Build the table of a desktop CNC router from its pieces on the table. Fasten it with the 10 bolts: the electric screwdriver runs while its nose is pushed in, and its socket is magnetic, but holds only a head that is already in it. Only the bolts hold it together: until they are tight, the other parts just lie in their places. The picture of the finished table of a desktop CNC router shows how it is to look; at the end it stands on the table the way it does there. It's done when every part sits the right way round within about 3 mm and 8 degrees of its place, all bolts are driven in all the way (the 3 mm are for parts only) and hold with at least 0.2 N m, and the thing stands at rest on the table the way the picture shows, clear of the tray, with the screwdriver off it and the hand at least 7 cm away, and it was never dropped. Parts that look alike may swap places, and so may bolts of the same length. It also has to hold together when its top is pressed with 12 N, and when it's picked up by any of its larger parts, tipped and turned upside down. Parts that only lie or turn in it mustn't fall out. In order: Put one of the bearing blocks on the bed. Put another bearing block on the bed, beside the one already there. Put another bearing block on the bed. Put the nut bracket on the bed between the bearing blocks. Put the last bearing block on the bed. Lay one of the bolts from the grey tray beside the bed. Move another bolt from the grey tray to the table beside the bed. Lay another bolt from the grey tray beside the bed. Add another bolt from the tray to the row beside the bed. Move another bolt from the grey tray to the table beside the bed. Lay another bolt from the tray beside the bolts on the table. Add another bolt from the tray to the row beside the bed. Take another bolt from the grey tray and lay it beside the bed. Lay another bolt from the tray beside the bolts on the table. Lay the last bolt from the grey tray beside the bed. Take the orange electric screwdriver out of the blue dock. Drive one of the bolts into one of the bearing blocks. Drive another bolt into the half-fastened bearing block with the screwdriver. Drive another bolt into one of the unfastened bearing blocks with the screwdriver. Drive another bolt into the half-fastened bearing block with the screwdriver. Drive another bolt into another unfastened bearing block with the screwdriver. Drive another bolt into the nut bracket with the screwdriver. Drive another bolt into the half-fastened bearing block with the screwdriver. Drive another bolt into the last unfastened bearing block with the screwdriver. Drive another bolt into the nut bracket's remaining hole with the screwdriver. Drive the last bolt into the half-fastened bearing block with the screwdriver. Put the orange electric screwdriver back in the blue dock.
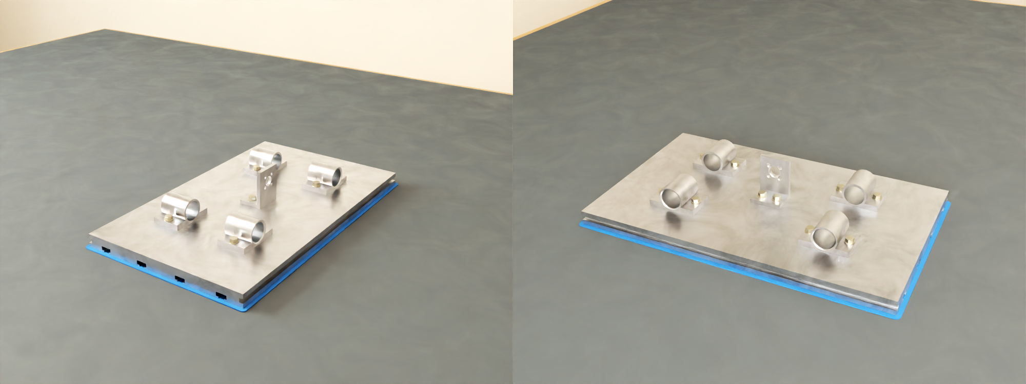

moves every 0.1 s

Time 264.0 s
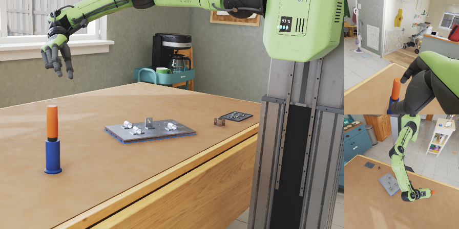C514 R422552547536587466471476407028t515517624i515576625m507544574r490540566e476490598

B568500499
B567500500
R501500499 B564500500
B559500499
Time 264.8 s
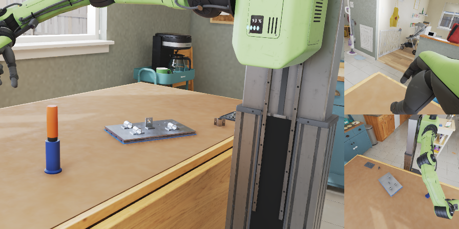C514 R397552510536587466470477407028t515517624i515576625m507544574r490540566e449490557

B521500500
B510500500
B503500499
R501499505 B500500495
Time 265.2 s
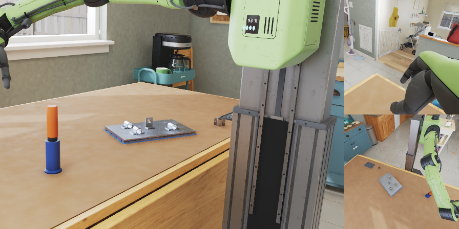C514 R394552505536587466470476407028t515517624i515576625m507544574r490540566e446489552

R500499509500501500500 B500500488
R498501513500502500500 B499500481
R498502516499502499500 B500500476
R500501517499502499500 B500500470
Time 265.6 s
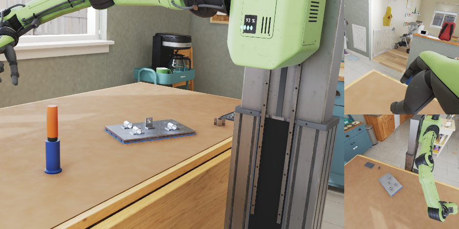C514 R394553521534586463462476410028t515517624i515576625m507544574r490540566e449491559

R500500517500502500500 B500500464
R501501517500502500500 B500500458
R502501516500502499500 B500500453
R502501515500502499500 B500500449
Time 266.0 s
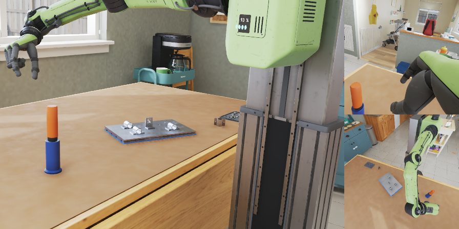C514 R398553551528586458448476418028t515517624i515576625m507544574r490540566e458493574

R503500515500502500500 B500500444
R504500514500502500500 B500500439
R504500513500502500500 B500500434
R505500513500502500500 B500500431
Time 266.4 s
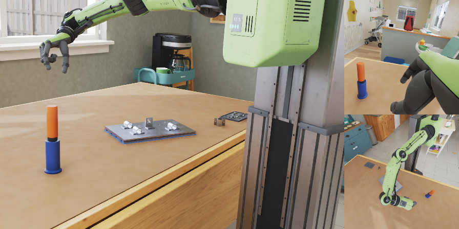C514 R412553587518586452432476431028t515517624i515576625m507544574r490540566e474495594

R506500511 B500500428
R506500509500501500500 B500500424
R506500508500502500500 B500500421
R506500507 B500500418
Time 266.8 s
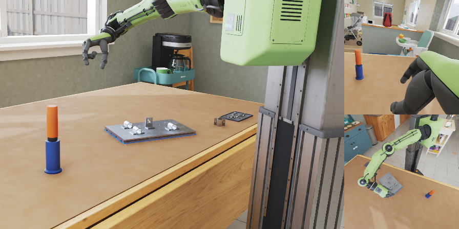C514 R438553624506586449417476450028t515517624i515576625m507544574r490540566e497496613

R506500506500501500500 B500500417
R505500504500501500500 B500500415
R504499502 B500500415
R503499502500501500500 B500500413
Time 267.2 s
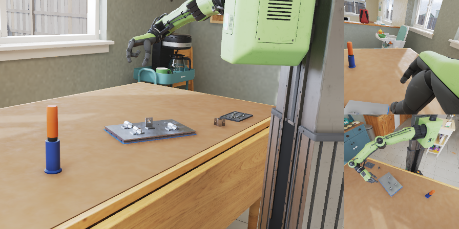C514 R474553654492586449407476474028t515517624i515576625m507544574r490540566e527497627

R503499502 B500500413
B500500413
B500500414
R499500498 B500500415
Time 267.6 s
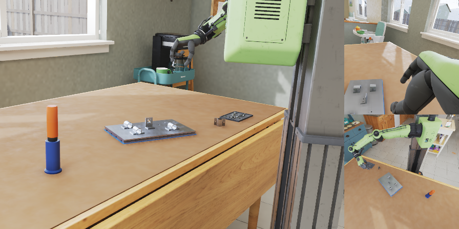C514 R517553674479586453403476499028t515517624i515576625m507544574r490540566e560498633

R497500498 B500500417
R496500498 B500500419
R495499499500499500500 B500500421
R494499498 B500500424
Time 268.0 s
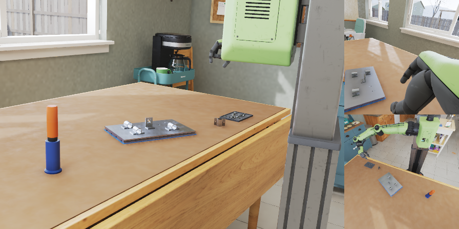C514 R557553681469586459405476522028t515517624i515576625m507544574r490540566e591497631

R492499498500499500500 B500500427
R490499499500499500500 B500500431
R490499500501498500500 B500500435
R489500500 B500500439
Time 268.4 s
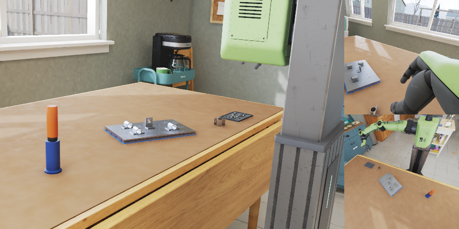C514 R589553679462586466411476538028t515517624i515576625m507544574r490540566e616496624

R488500500500498499500 B500500444
R486499501 B500500449
R485499501500498500500 B500500454
R485499501 B500500459
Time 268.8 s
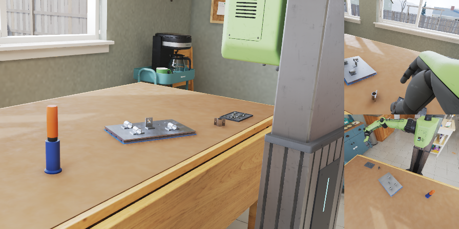C514 R609553675458586470416476549028t515517624i515576625m507544574r490540566e633494615

R485499502501498500500 B500500465
R484499503501498499500 B500500471
R483499503500498499500 B500500477
R483499502500498500500 B500500482
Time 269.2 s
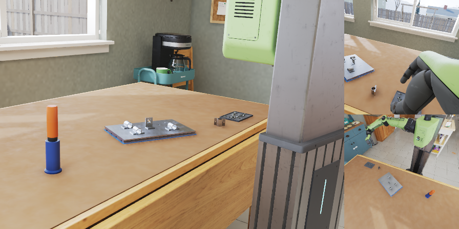C514 R616553672458586473419477553028t515517624i515576625m507544574r490540566e642492610

R483499502501498500500 B500500488
R483499503501498500500
R483498502500498500500
R485498502500498499500
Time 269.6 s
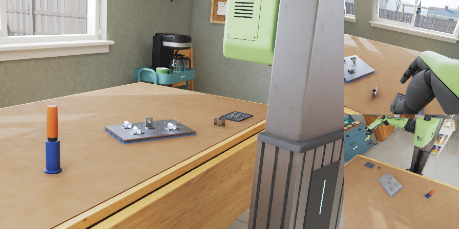C514 R612552672458587473418476552028t515517624i515576625m507544574r490540566e643490609

R490499501
R496500500
hold
R500499500
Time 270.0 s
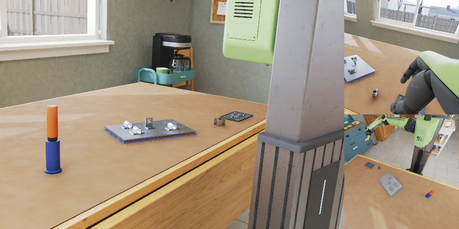C514 R610552672459587473417477551028t515517624i515576625m507544574r490540566e643489610

hold
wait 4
Rt500498501i500503501
Rt500490501i500512501
Rt500480500i500522500
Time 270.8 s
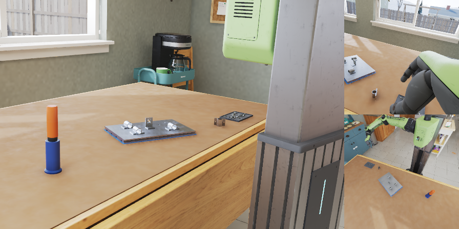C514 R610552672459587473417477551037t514512625i515584626m507544574r490540566e643489610

Rt500475498i500525498
Rt501480497i501518497
hold
hold
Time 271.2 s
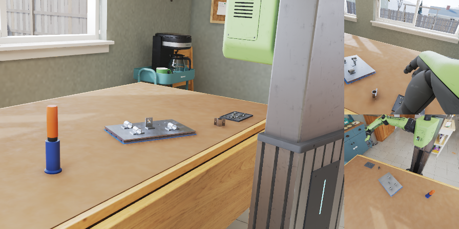C514 R610552672459587473417477551071t515489623i516606624m507544574r490540566e643489610

hold
Rt500499500
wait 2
R500502500501500500500t500512502i500489502
R499510499503500500500t500516501i500482498
R499519499506501500500t500516498i500484497
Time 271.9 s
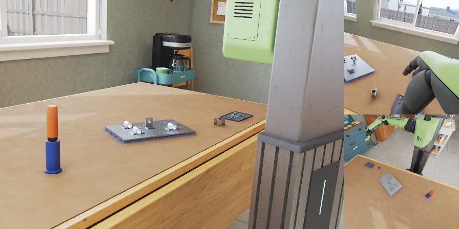C514 R609554672459587474417476551057t515497624i516595625m507544574r490540566e643490610

R499527498510501500500t500512492i500487488
R497532497513500500500t500513484i500488485
R494535496514500499500t501510486i501489488
R491537496516500498500t501511490i501492494
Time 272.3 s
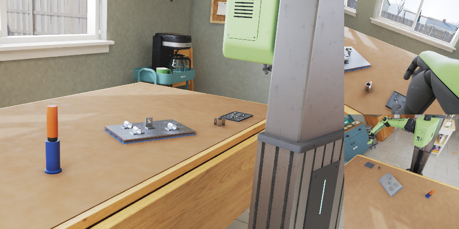C514 R608567671458590490418467546031t516514610i516577609m507544574r490540566e647497606

R487537495518499497500t499503499i500499499r500500499
R485535495518499497500t501512496i502489496m500500498r500500497
R483531495518499496500t501517494i503484493m500500497
R480527495518499496500t502520492i503482492m500500497r500500497
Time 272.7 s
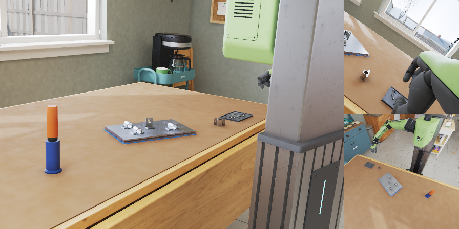C514 R603581670461591511416460537018t516523607i517569606m507544573r490540564e650507600

R479523496518499495500t500494501i499507503m499500502r500500502
R478520496518499494500t499488504m499500502
R477517497518499494500r500500503
R477515498518499494500i499505501m500500501
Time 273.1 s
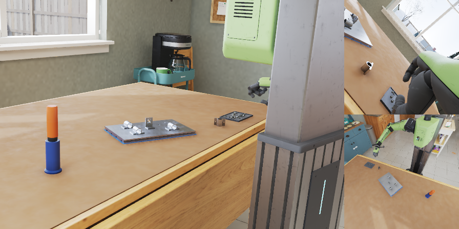C514 R593591669467587537412457522019t516523606i517571607m506544573r490540566e652516594

R475512498517500493500
R474511497517501492500
R474510497517501491500
R475509497516502490500
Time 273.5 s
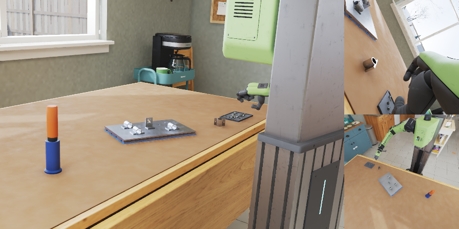C514 R583596668477577559408462513022t516522607i517573608m506544574r490540566e651527588

R476508497515503490500
R475507497514503489500
R475507496513503488500
R475507495511504488500
